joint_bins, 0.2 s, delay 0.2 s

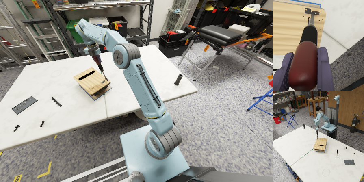R joints -11 47 27 47 -60 115 -148, 649 214 293, -5 -8 -100, -63 -77 9, 34. Torso joints 451. Base. Camera 11 159 672, 59 -21 -78, -34 -94 0

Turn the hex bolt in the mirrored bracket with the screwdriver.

128 128 128 128 128 128 128 89 128 128 128 128
